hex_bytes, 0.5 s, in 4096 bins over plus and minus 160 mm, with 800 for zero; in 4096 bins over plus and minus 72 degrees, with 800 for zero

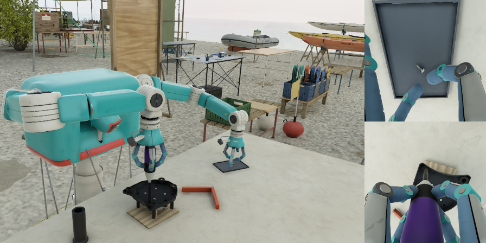R -81 442 880, 1 100 -1, -26 1 96, 28, tips 0 -22 120, 20 0 119, 0 19 119, -21 0 119. L 279 649 1381, -1 100 0, -94 -1 35, 11, tips 0 12 111, 93 0 111, 0 -12 111, -96 0 109. Base. Camera 675, 1 32 95, 100 -5 0

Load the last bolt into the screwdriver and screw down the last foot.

800800800800800800E5F800800800800800800800800800800800800800800800800800800E98800800800800800800800800800800800800800800800
